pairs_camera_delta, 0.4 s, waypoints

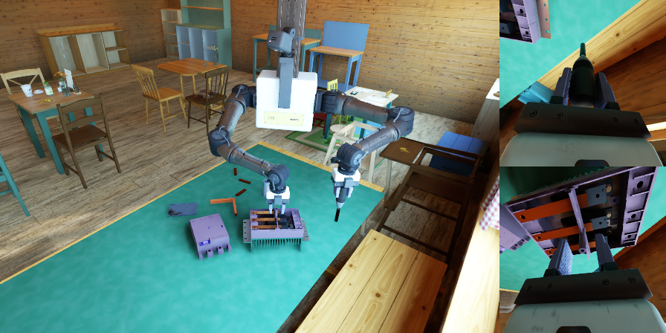R 116 183 1286, 0 86 51, 100 1 -1, 40. L 372 105 1200, -1 85 53, 100 -1 3, 37. Base. Camera 1024, 0 -85 -53

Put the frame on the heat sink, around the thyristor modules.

R: position x=+0 y=-29 z=-21 rotation rx=-0.2 ry=+0.0 rz=+0.0 | L: position x=+0 y=-1 z=-1 grip=-36 | base forward=+0 left=+0 turn_left=+0.0
